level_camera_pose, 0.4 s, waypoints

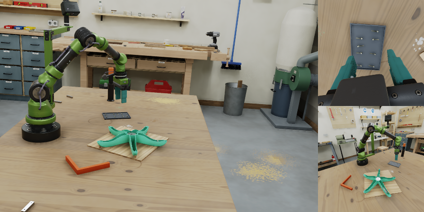R -175 520 1738, 5 100 3, 53 0 -85, 62. Camera 626, 2 30 95, 100 -7 0
R456630684505600503553500415062

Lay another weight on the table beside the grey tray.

R443629699502600501566500424062
